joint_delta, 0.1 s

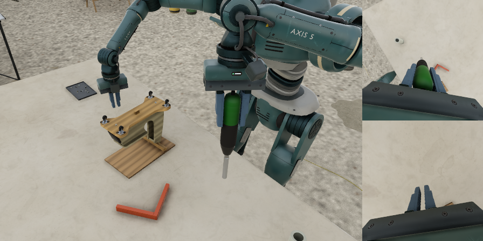R joints 90 59 -123 82 -84 58 122, 465 -413 86, -1 1 -100, -98 20 1, 11. L joints 111 43 -91 86 96 -106 97, 510 264 424, 7 12 -99, 82 -58 -1, 34. Torso joints 450. Base. Camera 896 612 800, -48 -64 -60, -80 60 0

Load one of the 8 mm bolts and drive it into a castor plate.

R482493500485498481630500 L501500501500501499500466
